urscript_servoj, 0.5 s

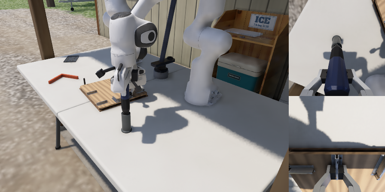R joints 44 33 13 122 -17 26 -14, 352 121 37, 0 0 -100, 99 -10 0, 5. L joints 4 -2 -1 143 0 39 -42, 522 335 200, 0 0 -100, -71 -71 0, 33. Camera 946 966 587, -56 -67 -48, -77 64 0
servoj([0.7687, 0.5801, 0.2334, 2.1332, -0.2920, 0.4598, -0.2445]) # right
rq_move(240) # right
servoj([0.0709, -0.0408, -0.0173, 2.4988, 0.0056, 0.6892, -0.7344]) # left
rq_move(148) # left

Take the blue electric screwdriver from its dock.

servoj([0.7668, 0.5741, 0.2359, 2.1359, -0.2903, 0.4633, -0.2462]) # right
rq_move(191) # right
servoj([0.0741, -0.1774, -0.0109, 2.4256, 0.0032, 0.8981, -0.7180]) # left
rq_move(255) # left
